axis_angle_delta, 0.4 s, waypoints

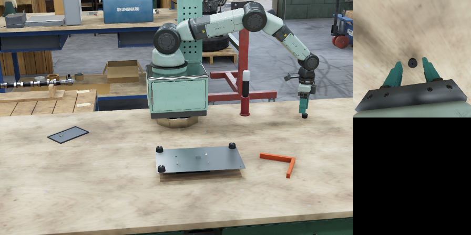R 53 572 45, -1 -1 -100, -88 48 0, 53. Camera 2013 -197 838, -92 9 -38, 10 99 -2

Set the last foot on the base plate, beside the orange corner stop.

position: 0.2 0.2 -1.9; rotation: -0.02 0.08 1.00 0.3; gripper: 5.1
